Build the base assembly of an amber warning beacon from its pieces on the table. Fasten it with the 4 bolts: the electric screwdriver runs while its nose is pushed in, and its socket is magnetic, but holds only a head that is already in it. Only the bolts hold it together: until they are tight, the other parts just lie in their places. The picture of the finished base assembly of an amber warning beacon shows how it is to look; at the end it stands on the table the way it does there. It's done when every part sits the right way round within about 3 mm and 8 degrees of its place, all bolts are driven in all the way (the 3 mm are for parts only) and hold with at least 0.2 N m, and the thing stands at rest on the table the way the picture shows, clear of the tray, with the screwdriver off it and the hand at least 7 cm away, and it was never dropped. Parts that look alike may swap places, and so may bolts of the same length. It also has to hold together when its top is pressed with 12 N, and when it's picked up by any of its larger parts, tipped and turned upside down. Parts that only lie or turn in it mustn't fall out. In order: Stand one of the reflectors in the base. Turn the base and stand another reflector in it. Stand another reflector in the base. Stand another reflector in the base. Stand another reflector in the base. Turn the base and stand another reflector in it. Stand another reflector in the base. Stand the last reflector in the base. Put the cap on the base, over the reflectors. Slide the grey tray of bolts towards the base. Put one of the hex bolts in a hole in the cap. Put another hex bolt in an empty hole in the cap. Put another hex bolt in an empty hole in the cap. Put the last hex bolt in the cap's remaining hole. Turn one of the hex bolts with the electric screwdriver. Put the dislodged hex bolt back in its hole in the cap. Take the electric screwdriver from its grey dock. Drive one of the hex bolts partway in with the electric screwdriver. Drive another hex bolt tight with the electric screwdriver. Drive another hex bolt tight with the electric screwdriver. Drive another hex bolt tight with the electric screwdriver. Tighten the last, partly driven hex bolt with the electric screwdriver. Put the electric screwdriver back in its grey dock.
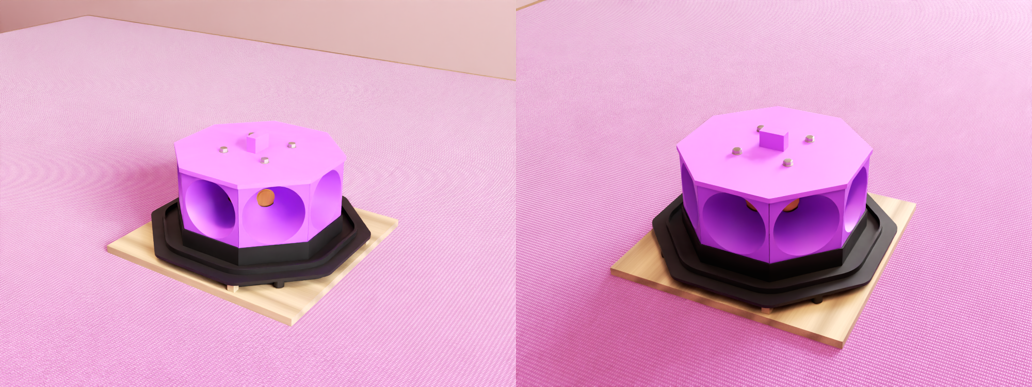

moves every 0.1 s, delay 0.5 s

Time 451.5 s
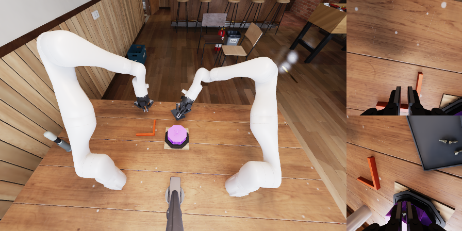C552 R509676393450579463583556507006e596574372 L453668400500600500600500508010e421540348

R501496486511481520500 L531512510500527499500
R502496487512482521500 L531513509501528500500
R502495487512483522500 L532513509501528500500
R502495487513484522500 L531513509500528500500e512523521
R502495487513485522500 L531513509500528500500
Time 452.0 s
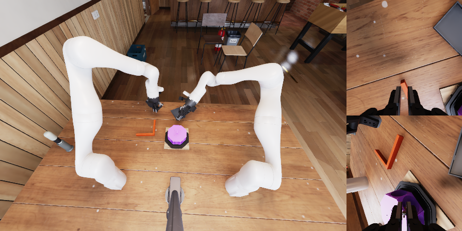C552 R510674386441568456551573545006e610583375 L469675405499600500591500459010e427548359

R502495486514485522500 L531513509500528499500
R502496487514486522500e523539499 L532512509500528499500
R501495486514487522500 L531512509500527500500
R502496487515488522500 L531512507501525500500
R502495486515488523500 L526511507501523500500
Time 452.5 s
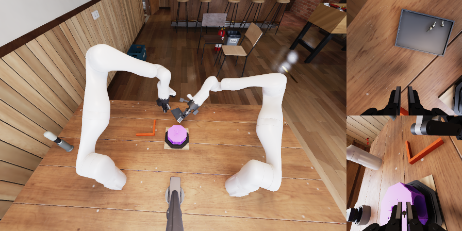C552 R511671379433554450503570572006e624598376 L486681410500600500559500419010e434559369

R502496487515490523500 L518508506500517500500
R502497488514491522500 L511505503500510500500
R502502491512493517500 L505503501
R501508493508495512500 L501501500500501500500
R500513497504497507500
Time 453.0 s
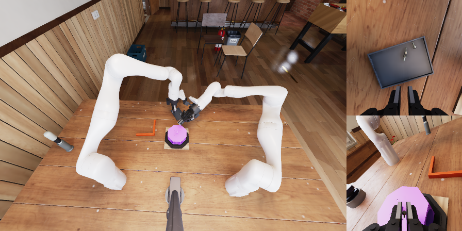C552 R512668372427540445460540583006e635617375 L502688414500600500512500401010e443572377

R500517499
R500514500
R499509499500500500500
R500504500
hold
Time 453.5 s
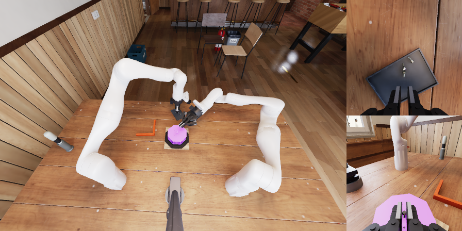C552 R513668366423528442441503580006e641635372 L508691416500600500495500400010e447577380

hold
hold
hold
hold
hold
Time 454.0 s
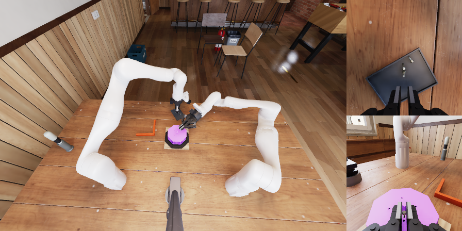C552 R513674366423526442440500580006e641641372 L508690416500600500495500400010e447577380

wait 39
R500501500 L501501500
R499503500500499499500 L503503500500501500500
R499504500 L505506500500502500500
R499503499 L507508500500502500500
R500503500 L507508500500502500500
L506508500
R501502500 L503508501501501500500
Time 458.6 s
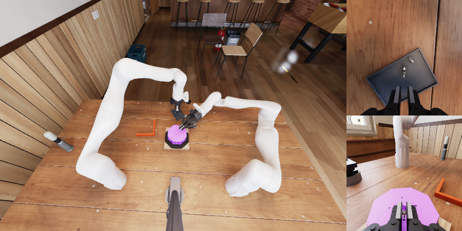C552 R513674366423526442440500580006e641641372 L508690416500600500495500400010e447577380

R501502501 L501507501
R500502500 L500505500
R500503501 L499503499
R500504500
L500500500
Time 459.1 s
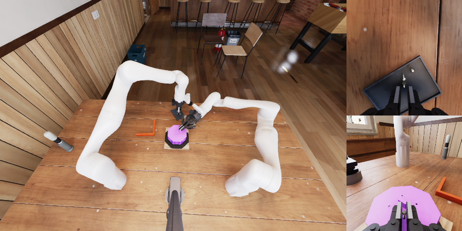C552 R512676366424527441439501579006e640641372 L511695416500600500492500400010e450581381

L500500501
L500500500499500499489
hold
L500500500500500500500
hold
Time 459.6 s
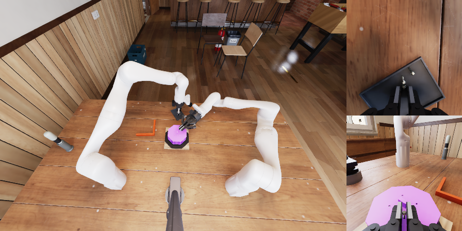C552 R513676366424526441439501579006e640642372 L511697416500600500491500400010e450581381

hold
hold
hold
L499500501
L497500502
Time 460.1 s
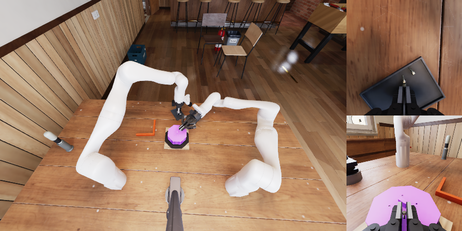C552 R513676366424526441439501579006e640642372 L511697416500600500491500400002e450581381

L495500503
L494499504
L494499504
L494499504
L494500504
L494501504
L495501503
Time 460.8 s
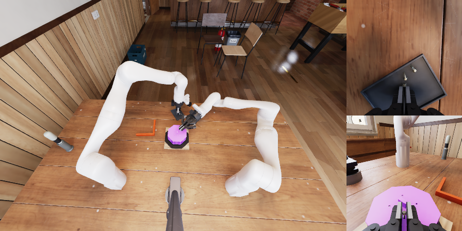C552 R513676366424526441439501579006e640642372 L510697416500600500491500400001e449581381

L497501502
L499501501
L500500500500500500514
L500500500500500500504
hold
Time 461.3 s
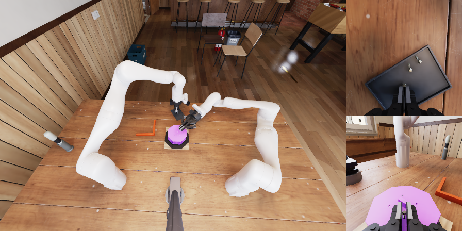C552 R513676366424526441439501579006e640642372 L507696419500600500491500400001e447581382

hold
hold
L500498500
L501496500
L502490500
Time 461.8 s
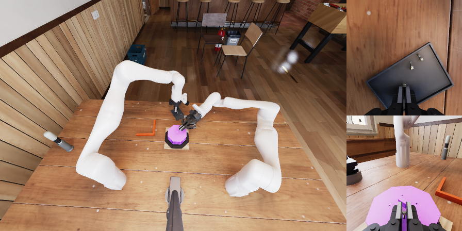C552 R513676366424526441439501579006e640642372 L506697419500600500491500400013e446581382

L503487499
L504487499
L503491500
L501495500
hold
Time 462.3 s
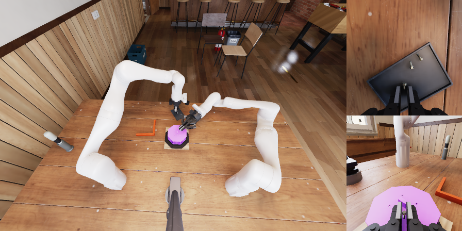C552 R513676366424526441439501579006e640642372 L506695419500600500491500400010e446581382

hold
hold
hold
hold
hold
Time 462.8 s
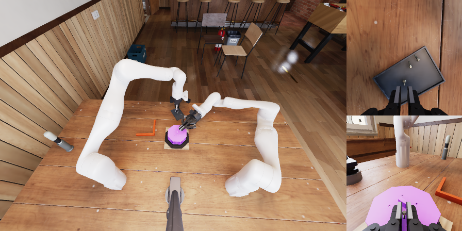C552 R513676366424526441439501579006e640642372 L508690419500600500491500400010e447578380

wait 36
R500502500 L502502500
R500501500500500500500 L504503500
L506506499
R500501501 L507508499
R500501501500501501500 L507510499
R500501501500501502500 L505508500
R500501501501501500500 L503506501e501506503
R500501501503501497500 L501506500
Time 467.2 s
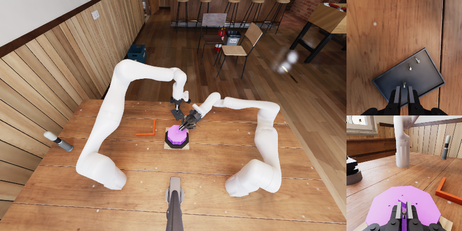C552 R513676366424526441439501579006e640642372 L509691419500600500491500400010e447579381

R500501500502499496500 L500506499
R500500499500498497500 L499504500
R500500499498498499500
R500500500497498502500 L500501500500500500490
R500500500496499504500 L500500500
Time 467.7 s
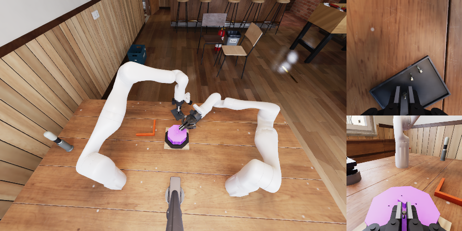C552 R513676366423526442440499580006e641643372 L511695419500600500491500400010e450582382

R499499499498501504500
R500500500500502501500
R500501500502501499500
R500501500502500498500
R500501500
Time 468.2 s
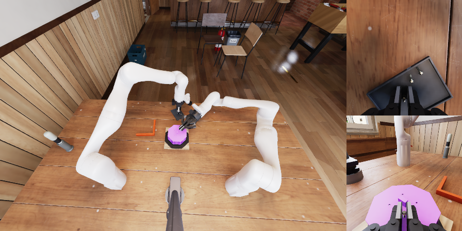C552 R513677366425526440438502578006e639641373 L511697419500600500491500400006e450583382

hold
hold
hold
hold
hold
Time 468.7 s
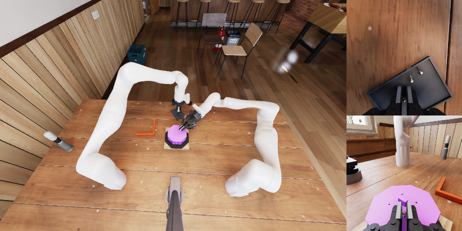C552 R513677366424526441439501579006e640642372 L511697419500600500491500400006e450583382

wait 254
L500499500
R500501500 L500496500
R500501500500500500514 L500489500
R500501500500500500506 L500481500
L500477497498501498500
R501500501 L499476492496503496500
R502498502 L496478483492506491500
R504496503 L495483473488509486500
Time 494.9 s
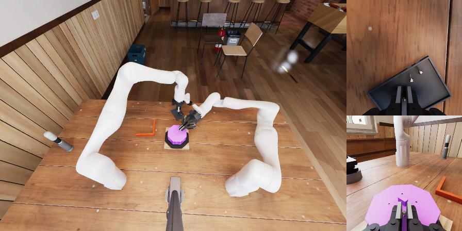C552 R513677366424527441439501579006e640642372 L511696418500600500491500400006e450583382

R507492505 L493486468486511481500
R510487508 L494487463484513478500
R510481512501501496500e503481500 L493487463484513477500e434525516
R508476517502501491500 L493487462485512476500
R505475522504502485503 L493487462486512475500
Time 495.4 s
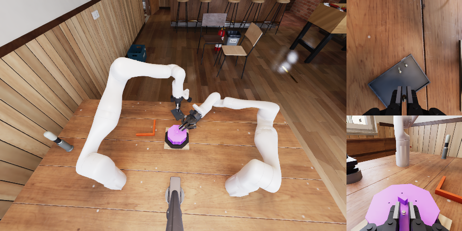C552 R513677366424527441439501579012e640642372 L510684413509599492484494401006e443577381

R501478526506504479503 L493487462487511474500
R498487529507505475503 L493486463487510473500
R498500531508506473495 L492486463488509472500
R499514531509508472500 L492487463489508472500
R499523532510509473500 L493488464490507473500
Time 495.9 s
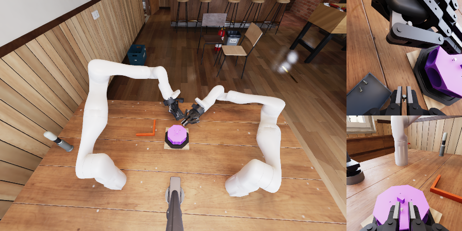C552 R518668373425534443440504580012e641633372 L507677394540584463458481411006e412584387

R499528533511510474500 L494492469491506476500
R500530534512510474500 L495499477493504482500
R500529534513511475500 L497508486495502489500
R500530533514511475500 L499514493498501495500
R500528532514511476500 L499515498
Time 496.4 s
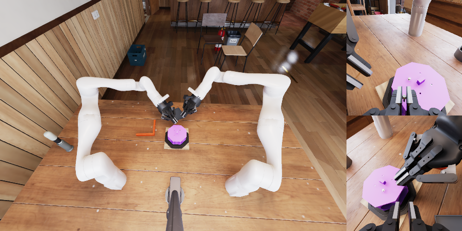C552 R517667388445572457456518588009e625597375 L503670375565548441436491423006e384610389

R499526529514511479500e444490498 L500511500
R501521525513509483500 L500506500
R500515516509506488500 L500503500
R500508508505503494500
R500504503503501498500
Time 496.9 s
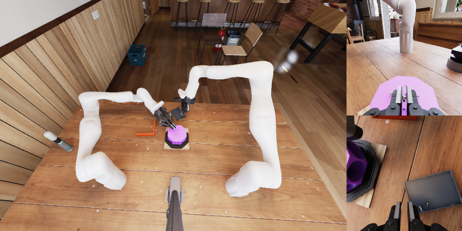C552 R517683406479596483481513597010e598581376 L501673366570527434432500427006e374635387

hold
hold
hold
hold
hold
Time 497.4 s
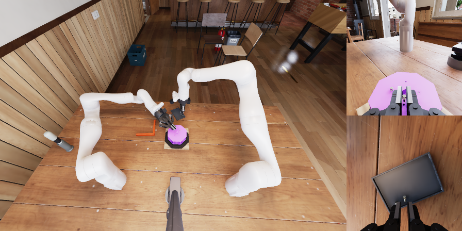C552 R517691415499600499495501600010e577578375 L501675366570527434432500427006e374637387

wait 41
R498502500500501499500 L500502501
R496505500 L500503501501500500500
R494508499500502500500 L500504500
R495509499500503500500 L500503500
R495508499
R496508500 L500501501
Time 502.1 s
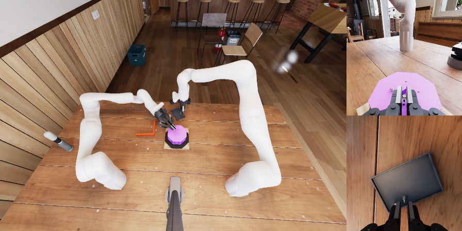C552 R517691415499600500495500600010e577578375 L501675366570527434432500427006e374636387

R500506501 L500502500
R500505500
R500504500 L500503500
L500502500
hold
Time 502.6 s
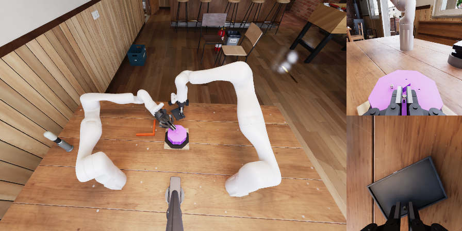C552 R515694415500600499498501600010e573580376 L501676367570528435432501427006e375637387

hold
R500500499500500500495
R500501500500500500495
R500501500500500500490
hold
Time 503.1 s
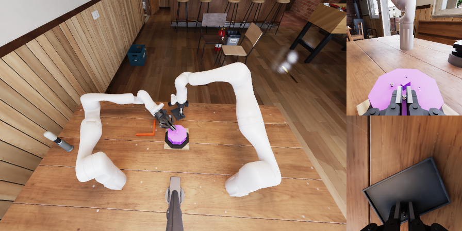C552 R515697415500600500498500600010e573581376 L501677367570528435432501427006e375638387

hold
hold
hold
hold
hold
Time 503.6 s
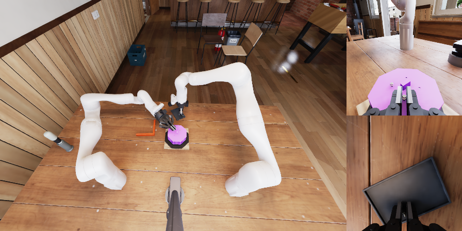C552 R515697415500600500498500600006e573581376 L501677367570528435432501427006e375638387

hold
hold
hold
hold
hold
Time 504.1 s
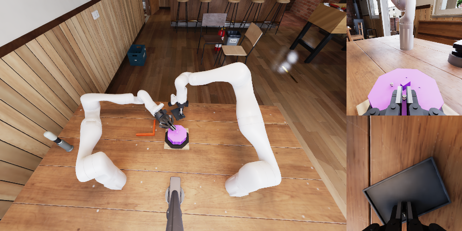C552 R515697415500600500498500600006e573581376 L501677367570528435432501427006e375638387

hold
hold
hold
hold
hold
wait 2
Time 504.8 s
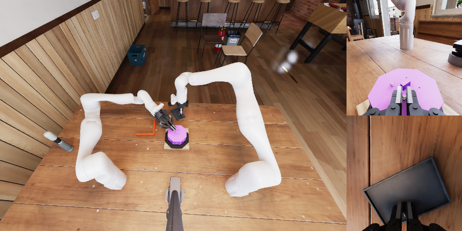C552 R515697415500600500498500600006e573581376 L501677367570528435432501427006e375638387

hold
hold
hold
hold
hold
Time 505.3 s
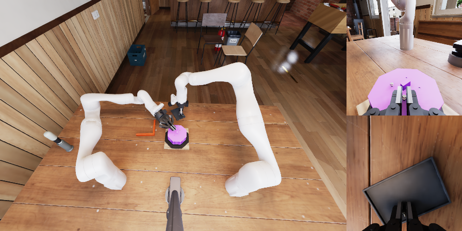C552 R515697415500600500498500600006e573581376 L501677367570528435432501427006e375638387

hold
hold
hold
hold
hold
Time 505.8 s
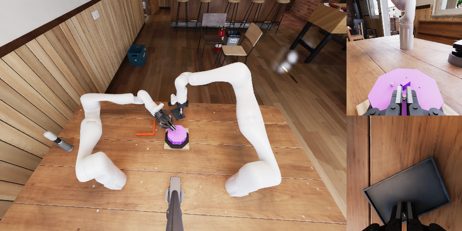C552 R515697415500600500498500600006e573581376 L501677367570528435432501427006e375638387

hold
hold
hold
hold
hold
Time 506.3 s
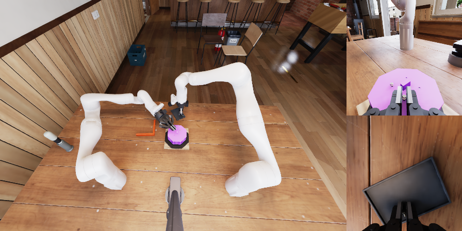C552 R515697415500600500498500600006e573581376 L501677367570528435432501427006e375638387

hold
hold
hold
hold
hold
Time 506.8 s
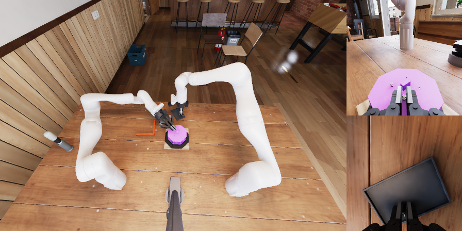C552 R515697415500600500498500600006e573581376 L501677367570528435432501427006e375638387

hold
hold
hold
hold
hold
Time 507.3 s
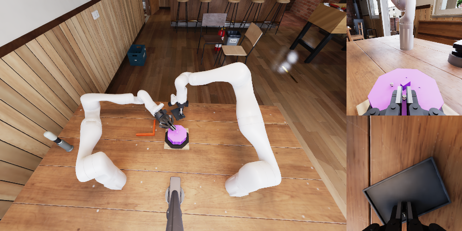C552 R515697415500600500498500600006e573581376 L501677367570528435432501427006e375638387

hold
hold
hold
hold
R500499500
